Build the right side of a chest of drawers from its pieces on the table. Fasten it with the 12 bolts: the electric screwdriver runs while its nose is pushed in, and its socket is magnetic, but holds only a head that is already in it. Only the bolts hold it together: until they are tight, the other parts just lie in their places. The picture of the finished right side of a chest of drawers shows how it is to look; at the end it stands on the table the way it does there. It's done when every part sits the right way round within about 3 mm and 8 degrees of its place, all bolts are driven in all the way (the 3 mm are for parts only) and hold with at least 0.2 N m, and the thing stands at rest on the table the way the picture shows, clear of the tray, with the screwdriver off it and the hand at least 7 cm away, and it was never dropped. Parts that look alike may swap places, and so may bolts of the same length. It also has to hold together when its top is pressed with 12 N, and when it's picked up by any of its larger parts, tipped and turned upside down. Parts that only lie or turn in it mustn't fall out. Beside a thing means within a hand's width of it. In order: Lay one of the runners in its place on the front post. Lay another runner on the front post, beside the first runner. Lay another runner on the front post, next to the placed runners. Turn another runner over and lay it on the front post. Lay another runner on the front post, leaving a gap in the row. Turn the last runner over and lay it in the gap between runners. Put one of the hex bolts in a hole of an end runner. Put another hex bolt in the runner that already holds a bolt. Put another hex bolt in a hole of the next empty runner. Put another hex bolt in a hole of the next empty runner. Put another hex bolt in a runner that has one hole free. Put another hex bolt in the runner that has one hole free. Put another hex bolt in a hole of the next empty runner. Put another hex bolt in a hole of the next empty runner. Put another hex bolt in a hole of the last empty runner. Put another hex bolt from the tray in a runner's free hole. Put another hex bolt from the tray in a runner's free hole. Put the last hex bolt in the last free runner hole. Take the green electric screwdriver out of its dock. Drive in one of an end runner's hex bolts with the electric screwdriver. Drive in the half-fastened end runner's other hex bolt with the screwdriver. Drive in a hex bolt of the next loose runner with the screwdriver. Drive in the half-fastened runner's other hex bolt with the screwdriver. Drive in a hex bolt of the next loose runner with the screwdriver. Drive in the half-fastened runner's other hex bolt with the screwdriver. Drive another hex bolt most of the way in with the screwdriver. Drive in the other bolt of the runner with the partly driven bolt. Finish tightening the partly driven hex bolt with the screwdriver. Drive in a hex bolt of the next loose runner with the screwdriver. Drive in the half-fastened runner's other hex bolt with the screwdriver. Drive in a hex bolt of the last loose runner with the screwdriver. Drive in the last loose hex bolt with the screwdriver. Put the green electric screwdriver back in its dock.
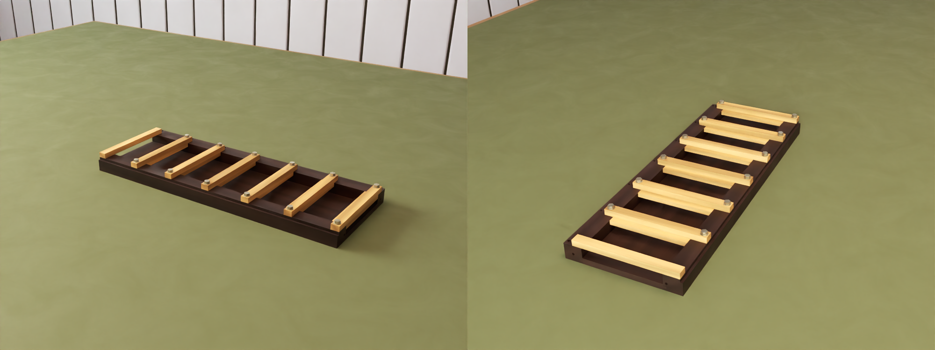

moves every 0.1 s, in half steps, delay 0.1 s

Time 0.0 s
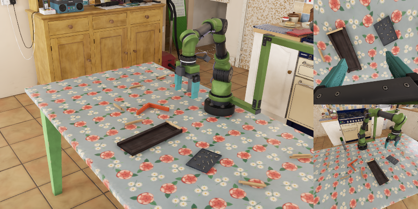C526 R528638559500600500557500418094e568582626

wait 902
R500498500
R498488501
R493480505
R480474519
R465478535500502500500
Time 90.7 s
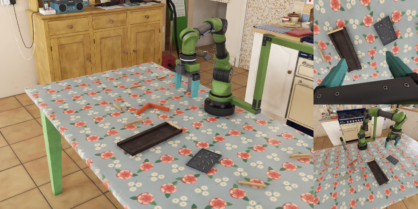C526 R527636560500600500557500418094e568582626

R447500553
R431524568500504500460
R430542576500504500460
R434550574500502500460
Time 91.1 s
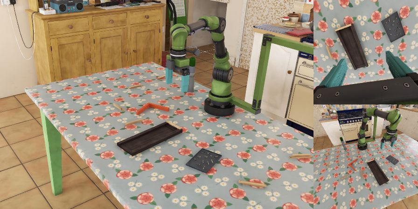C526 R517636570500600500556500417094e566581631

R436556569500502500500
R438562563
R440566563501502502460
R441568560501504502460
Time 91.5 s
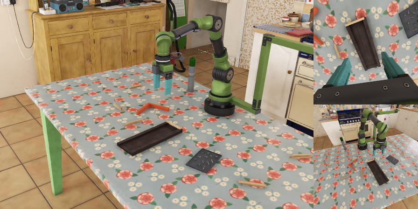C526 R502648585501600499555499416067e562581634

R442570557
R444574557500502500500
R444574558
R446574556500502500500
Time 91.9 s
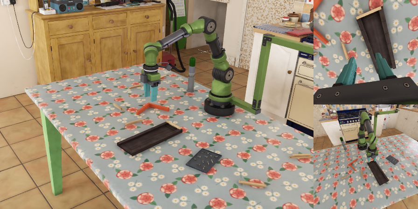C526 R490663598500600500553499415040e555584635

R447578553
R448584551501502502500
R452586546501502502500
R461584541
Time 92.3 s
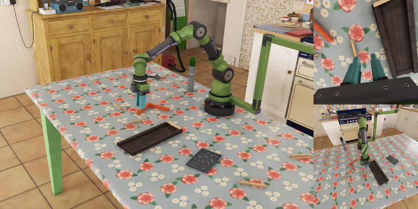C526 R478680609500600500552500414027e544590635

R471574530500502500500
R480560519
R489542511
R496528506
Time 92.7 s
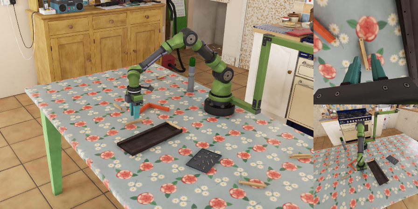C526 R472695616501600500551499414027e534598635

R498516501
R500510500
hold
R500502500
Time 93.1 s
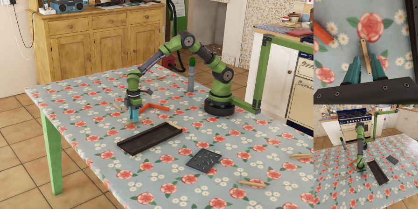C526 R471701617501600500551500414027e533600635

hold
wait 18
R501506502
R501514502
R503518501
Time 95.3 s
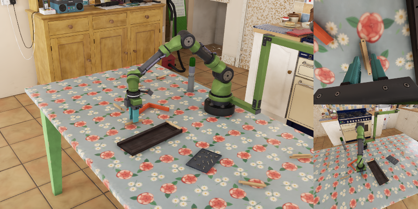C526 R471701617500600500551500414027e532601635

R503516501
R500510500
hold
hold
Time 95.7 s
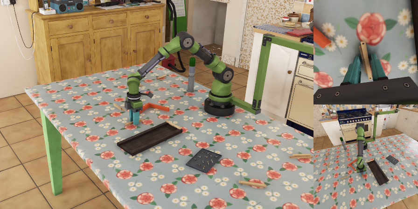C526 R471705617501600500550500414027e531602634

R500500500501500502483
hold
R500500500500500500500
hold
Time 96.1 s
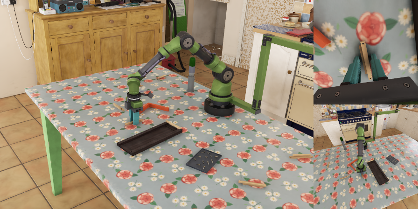C526 R471705617500600500551500414022e532602634

hold
hold
R500500500500500500495
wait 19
R500498500
R502490499500502500500
R503480497500506500500
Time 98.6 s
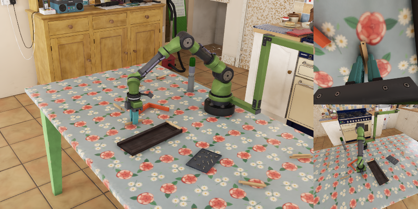C526 R471704617500600500550500414014e532602634

R507466486500516500500
R514456472501526502500
R522456460503540501500
R526462450503552501500
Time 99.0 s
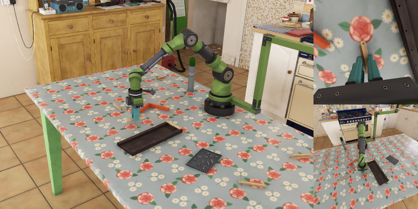C526 R473697613499600501537501407014e535598633

R531470445501556502500
R533478445501558502500
R531484445501558502500
R530490444502558504500
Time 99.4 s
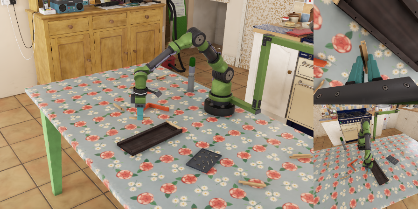C526 R480691601499600502495502400014e543595626

R530496444502558504500
R530502444502558504500
R531510445500558504500
R531518450500556504500
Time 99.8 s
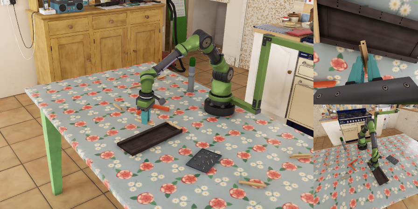C526 R487690589497600505454503411014e549596618

R528526458499548503500
R521530467499536503500
R513528479499522503500
R507524491501512502500
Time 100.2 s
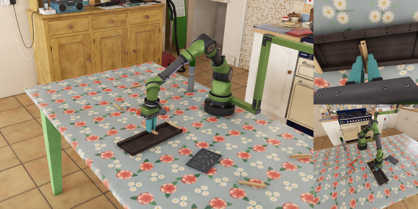C526 R492696581497600505428501430014e553599610

R503518497500506500500
R499510498
R500504500
hold
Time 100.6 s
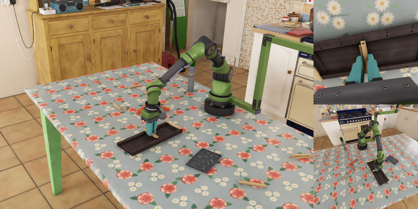C526 R492699580496600505425501433014e553601608

R500500500
hold
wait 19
R500504500
R499510498
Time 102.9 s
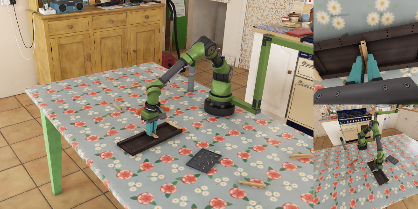C526 R492699580496600505425501433014e553601608

R501512497
R501508497
R503504497
R505502496497500499500
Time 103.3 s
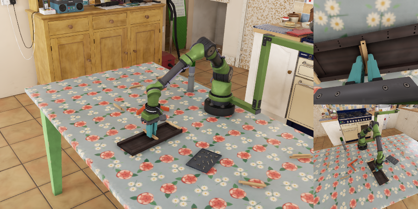C526 R493701580497600505426501433014e553602608

R505504496497500497500
R501504497496500495500
R501506497496500495500
R501506497496500495500
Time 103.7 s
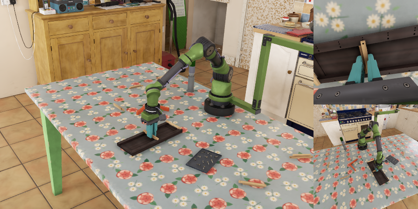C526 R493702579499600503426501433014e552602608

R501506497497500497500
hold
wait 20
R502504499500500500514
R502504499500500500513
